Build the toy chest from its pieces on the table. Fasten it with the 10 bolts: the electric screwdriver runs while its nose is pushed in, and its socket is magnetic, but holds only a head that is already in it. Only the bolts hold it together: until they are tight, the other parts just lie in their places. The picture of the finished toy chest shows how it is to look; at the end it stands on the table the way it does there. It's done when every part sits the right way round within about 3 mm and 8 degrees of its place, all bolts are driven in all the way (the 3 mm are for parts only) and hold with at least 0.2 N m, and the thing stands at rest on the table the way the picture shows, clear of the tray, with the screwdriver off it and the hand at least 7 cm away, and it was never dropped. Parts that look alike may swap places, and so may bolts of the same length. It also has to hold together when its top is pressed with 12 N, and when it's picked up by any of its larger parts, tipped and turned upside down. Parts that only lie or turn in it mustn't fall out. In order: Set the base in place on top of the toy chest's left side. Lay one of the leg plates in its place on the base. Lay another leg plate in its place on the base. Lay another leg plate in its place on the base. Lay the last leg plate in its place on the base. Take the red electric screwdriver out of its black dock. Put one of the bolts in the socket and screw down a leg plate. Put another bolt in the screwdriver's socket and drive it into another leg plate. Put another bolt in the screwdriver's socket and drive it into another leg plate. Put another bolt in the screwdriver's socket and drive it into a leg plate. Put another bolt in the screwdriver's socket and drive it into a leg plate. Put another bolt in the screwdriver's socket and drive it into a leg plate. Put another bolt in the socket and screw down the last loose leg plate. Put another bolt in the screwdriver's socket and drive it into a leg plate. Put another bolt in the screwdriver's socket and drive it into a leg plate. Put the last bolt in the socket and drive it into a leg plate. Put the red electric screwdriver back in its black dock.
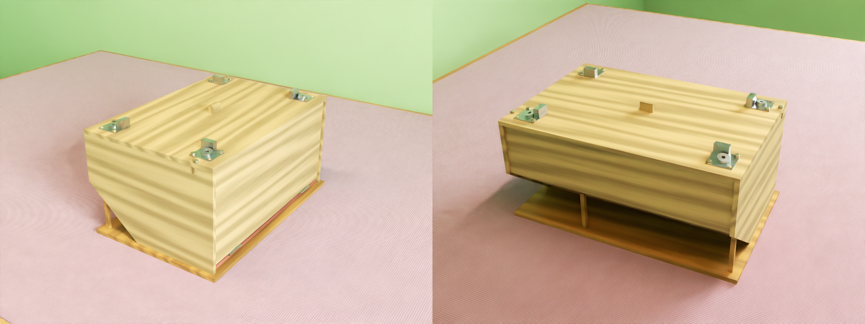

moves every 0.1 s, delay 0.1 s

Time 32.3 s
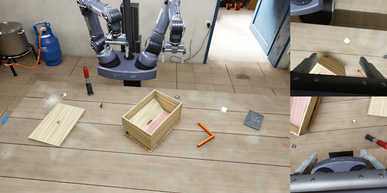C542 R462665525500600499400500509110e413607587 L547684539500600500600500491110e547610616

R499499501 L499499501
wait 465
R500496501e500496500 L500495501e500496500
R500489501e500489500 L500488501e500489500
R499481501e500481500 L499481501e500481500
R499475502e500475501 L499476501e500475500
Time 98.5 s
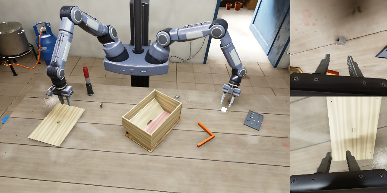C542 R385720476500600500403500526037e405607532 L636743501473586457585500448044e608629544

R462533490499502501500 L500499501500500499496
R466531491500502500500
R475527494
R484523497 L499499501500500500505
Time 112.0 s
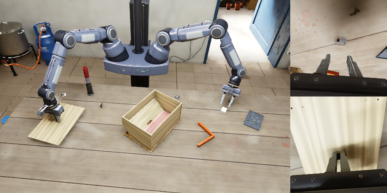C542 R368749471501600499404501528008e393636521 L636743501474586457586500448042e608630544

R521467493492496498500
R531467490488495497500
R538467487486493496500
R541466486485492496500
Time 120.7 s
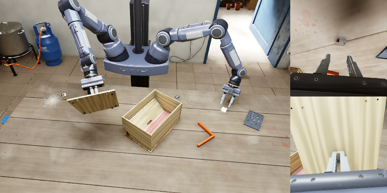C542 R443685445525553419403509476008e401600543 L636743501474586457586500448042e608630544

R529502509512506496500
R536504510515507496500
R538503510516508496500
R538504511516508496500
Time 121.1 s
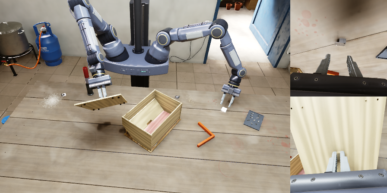C542 R454687448523564427403518485008e418593542 L636743501474586457586500448042e608630544

R540504512516510496500
R543507513518511496500e579502506
R546508514519512497500
R545511515519513498500
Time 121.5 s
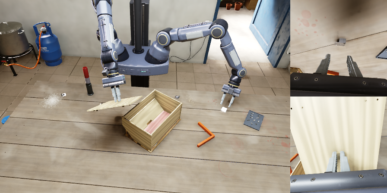C542 R471690453518580443403526505008e451590544 L636743501474586457586500448042e608629544

R545514515519514499500
R544517515518514500500
R542518515518514500500
R541519515518514500500
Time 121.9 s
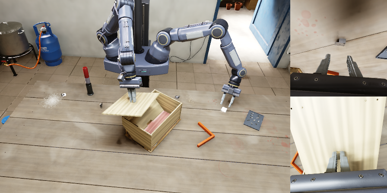C542 R490696459510593465408522531008e477599545 L636744501474586457586500448042e608629544

R542520514518514502500
R541520513517514503500
R534518511514512503500
R524516509510509502500
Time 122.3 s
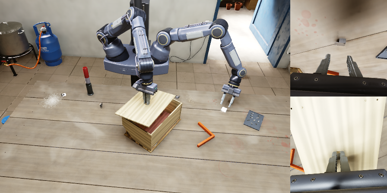C542 R508705464503599489416508554008e490614540 L636744501474586457586500448042e608629544

R513513506505505500500
R505510503502502500500
R500506502
hold
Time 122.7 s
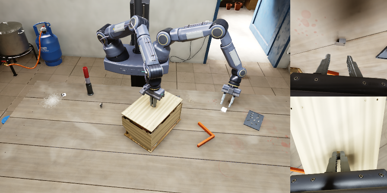C542 R515711466500600499421501562008e493623537 L636743501474586457586500448042e608629544

R499499501
hold
hold
hold
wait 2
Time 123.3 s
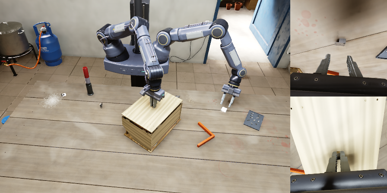C542 R515712466500600499421500562008e494623536 L636744501474586457586500448042e608629544

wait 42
R499499501
R499503501
R500506501500501500500
R500506501
R500504501
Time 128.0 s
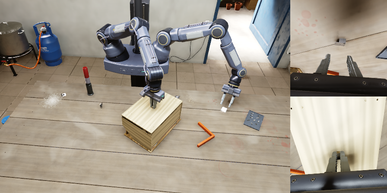C542 R516714466500600499422500562008e494624536 L636744501474586457586500448042e608629544

R499503501
R499503501
R499502502
hold
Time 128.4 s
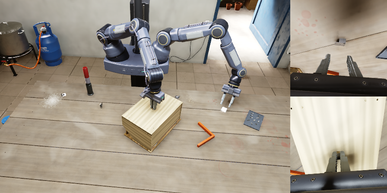C542 R516716466500600499422500562008e494625535 L636744501474586457586500448042e608629544

R499499502
R499499501
hold
R499499502
R499500502
hold
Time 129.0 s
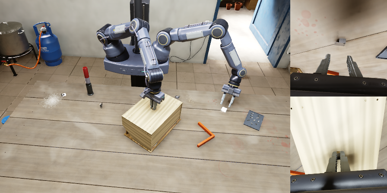C542 R516717467500600499422500562008e494626536 L636744501474586457586500448042e608629544

R499499502
R499499502499500501500
hold
hold
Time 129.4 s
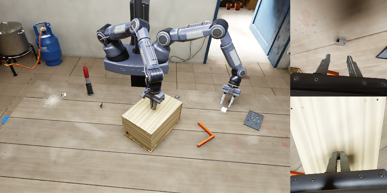C542 R516717467499600499422500562008e494626536 L636743501474586457586500448042e608629544

R500500502
hold
R499500502
R499500501500500499500
hold
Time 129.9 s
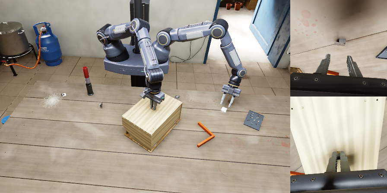C542 R516717467499600499422500562008e495626536 L636744501474586457586500448042e608629544

hold
hold
R500500501501500499500
hold
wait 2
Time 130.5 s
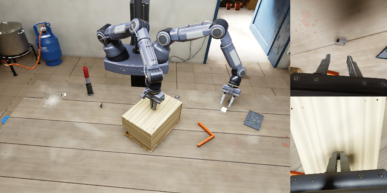C542 R516717467500600499422500562008e494626535 L636743501474586457586500448042e608629544

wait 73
R499499501
R499500501500500500515
R499499501500500500513
hold
hold
hold
hold
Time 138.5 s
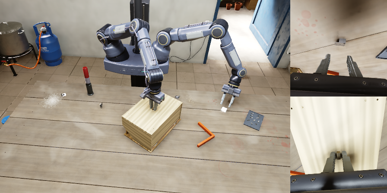C542 R516717467500600500422500562023e494626535 L636744501474586457586500448042e608629544

hold
R499495501 L499503501
R499488502500500499500 L500509500499501500500
R495479503500498497500 L500515500
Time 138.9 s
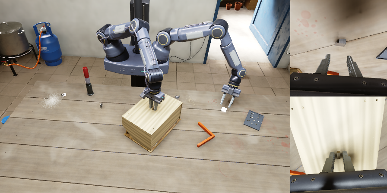C542 R516716467500600500422500562021e494626535 L636745501474586457585500448042e609630544

R490472506500496495503 L500518500
R482466510498492491500e480464511 L499516501
R476464514497488487500 L499511501
R471461516496486485500 L499508501
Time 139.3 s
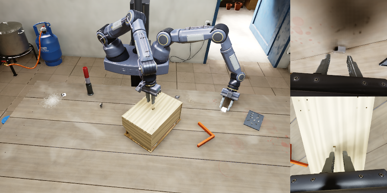C542 R511704470510599498417509555022e489615538 L637752501473586457585500447042e611636543

R469462516496486485495 L499506501500500500460
R470462516495486485500 L500504501500500500460
R470461515495486484500 L500501501500500500460
R470460516494487485500e449471516
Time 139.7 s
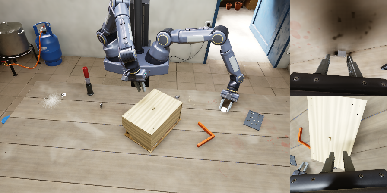C542 R498688476532595496412532536019e468596544 L637755501473586457585500447042e612639543

R470460516493487485500
R472461516492488486500 L499499501500500499470
R473464515493489487500
R479471512494491490500 L499499501500500500500
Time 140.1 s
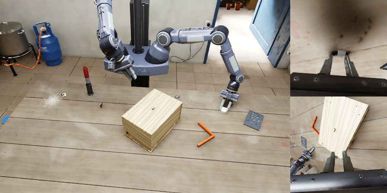C542 R486672482552585494416553516019e447585552 L636754501474586457585500447030e612639543

R487482508496494493500
R494491504
hold
R499499501500500500500
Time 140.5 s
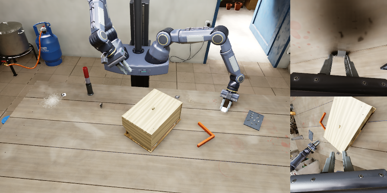C542 R482665484560580494420560507019e436582557 L636754501473586457585500447030e612639543

hold
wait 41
L499496500
L499490500
L497482500500499501500
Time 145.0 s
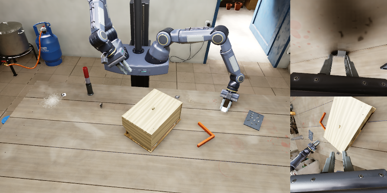C542 R482665484560580494420560507019e436582557 L636754501473586457585500447030e612639543

L492475500502498503500
L481471499505495508500
L467470497508490514500e482476488
L457471496511487518500
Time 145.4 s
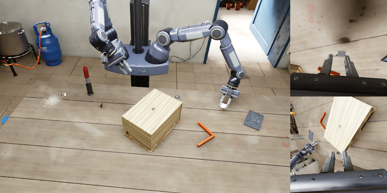C542 R482665484560580494420560507019e436582557 L631744500469586459588509452030e608631543

L451471495514486520500
L450472495516486521500
L449472495517486521500
L449471494517486520500
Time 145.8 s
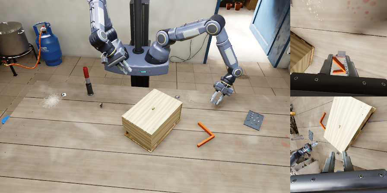C542 R482665484560580494420560507019e436583557 L612732498453582468588541477030e600621537

L448471494518486519500
L449472494519486519500
L450471494520487519500
L450472494520488518500e481489490
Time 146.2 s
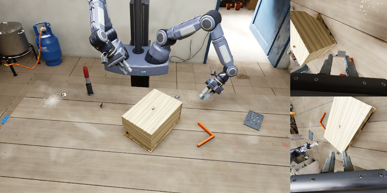C542 R482665484560580494420560507019e436583557 L590720495436574477574567509030e591613534

L449472494521489517500
L449474494522489516500
L448475493523489516500
R499499502 L447477493523490516500
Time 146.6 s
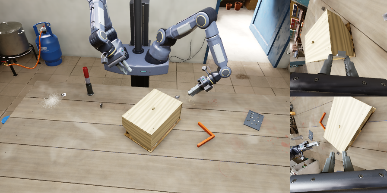C542 R482665484560580494420560507019e436582557 L569709492423562487552574542030e583608531

L447478493524491516500
L447480494524492515500
L447481494525493514500
L447481494525494514500
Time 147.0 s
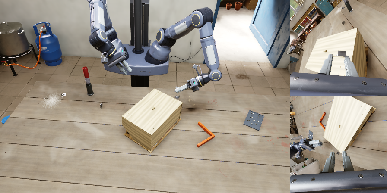C542 R482665485560580494420560507019e436582557 L547701488412547495530563572030e577607527

L447481494526495514500e482504485
R501500501 L448481494526496513500
R505502501 L448481494526497512500
R513504500 L449481494526497512500
